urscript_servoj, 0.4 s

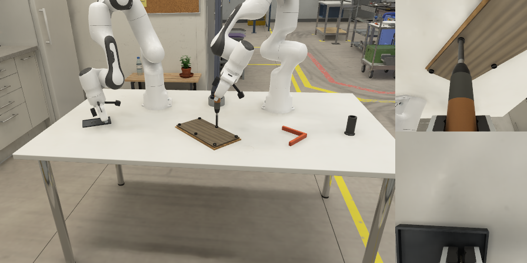R joints -62 19 19 156 -9 18 26, 329 -572 777, -10 18 -98, 87 49 0, 7. L joints 32 -3 14 152 63 25 -106, 373 36 937, -4 -48 -88, 100 -9 0, 30. Camera 1842 161 1439, -90 -14 -42, -14 99 -3
servoj([-1.0908, 0.3317, 0.3293, 2.7247, -0.1596, 0.3070, 0.4498]) # right
rq_move(232) # right
servoj([0.5557, -0.0586, 0.2366, 2.6465, 1.1008, 0.4405, -1.8572]) # left
rq_move(159) # left

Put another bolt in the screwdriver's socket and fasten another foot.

servoj([-1.0884, 0.3356, 0.3262, 2.7236, -0.1623, 0.3043, 0.4517]) # right
rq_move(226) # right
servoj([0.5555, -0.0609, 0.2363, 2.6470, 1.1001, 0.4418, -1.8559]) # left
rq_move(255) # left
